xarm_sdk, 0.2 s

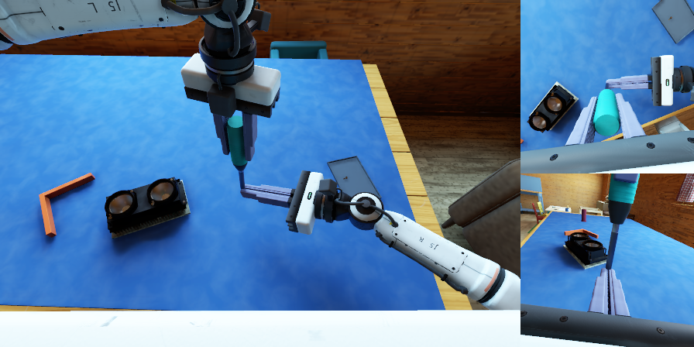R 439 29 90, 33 90 -27, 94 -35 -1, 1. L 442 40 240, 0 1 -100, -32 -95 0, 33. Base. Head 0 56. Camera 141 0 605, 56 0 -83, 0 -100 0
right.set_servo_cartesian([438.8, 29.4, 89.7, -178.7, -74.4, 68.5])
right.set_gripper_position(8)
left.set_servo_cartesian([442.4, 39.8, 240.1, -179.7, 0.2, -18.9])
left.set_gripper_position(222)
base.move(0.0, 0.0, 0.0)
head.move(-0.1, 56.0)

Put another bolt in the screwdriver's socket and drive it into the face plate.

right.set_servo_cartesian([438.6, 29.5, 90.2, -178.8, -74.5, 68.8])
right.set_gripper_position(0)
left.set_servo_cartesian([442.7, 40.1, 240.5, -180.0, 0.1, -38.7])
left.set_gripper_position(3)
base.move(0.0, 0.1, 0.0)
